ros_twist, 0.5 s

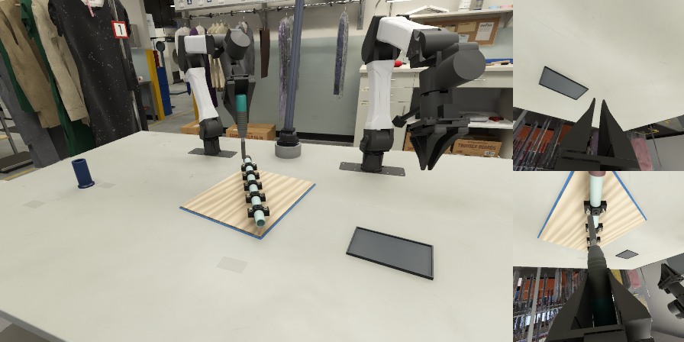R 244 -74 191, 54 45 -71, -65 76 -1, 31. L 312 402 128, 40 14 -91, -32 95 0, 12. Camera 971 268 381, -84 -35 -41, -37 93 -4

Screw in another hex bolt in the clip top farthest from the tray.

right_twist: {linear: {x: 0.021, y: 0.032, z: -0.007}, angular: {x: -0.16, y: 0.19, z: 0.17}}
right_gripper: {position: 0.021}
left_twist: {linear: {x: 0.000, y: 0.000, z: 0.000}, angular: {x: 0.00, y: 0.00, z: 0.00}}
left_gripper: {position: 0.013}
